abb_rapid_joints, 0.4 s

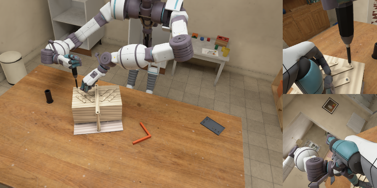R joints 34 46 -8 101 134 -75 19, 562 -225 392, -57 82 0, 82 57 1, 0, tips 72 123 96, 32 46 77, 7 44 70. L joints 111 17 -114 109 44 -50 100, 612 -199 203, -9 -25 -96, -94 34 0, 0, tips 24 -46 133, 27 -71 135, 9 -55 93. Torso joints 517. Base. Camera 1587 381 1150, -74 -17 -65, -29 95 8
T_ROB_R: MoveAbsJ [34.2,45.6,-7.8,101.2,134.1,-74.6,18.8], vmax, fine, tool0;
T_ROB_R: g_MoveTo 0.0;
T_ROB_R: Set_thumb [72.4,122.6,96.0];
T_ROB_R: Set_index [32.2,45.9,76.6];
T_ROB_R: Set_middle [6.6,44.1,70.1];
T_ROB_L: MoveAbsJ [111.3,17.4,-113.6,109.4,44.0,-49.6,100.1], vmax, fine, tool0;
T_ROB_L: g_MoveTo 0.0;
T_ROB_L: Set_thumb [23.8,-46.0,133.5];
T_ROB_L: Set_index [27.1,-70.6,135.3];
T_ROB_L: Set_middle [8.9,-54.6,93.2];
Set_torso [516.6];
Set_base [0.0,0.0,0.0];

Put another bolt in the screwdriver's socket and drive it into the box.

T_ROB_R: MoveAbsJ [33.4,45.3,-7.8,100.6,133.7,-75.1,17.5], vmax, fine, tool0;
T_ROB_R: Set_thumb [72.6,122.4,96.7];
T_ROB_R: Set_index [32.1,49.6,73.9];
T_ROB_R: Set_middle [7.0,49.0,67.9];
T_ROB_L: g_MoveTo 0.1;
T_ROB_L: Set_thumb [23.9,-46.9,133.1];
T_ROB_L: Set_index [27.0,-70.6,135.2];
T_ROB_L: Set_middle [8.9,-54.6,93.3];
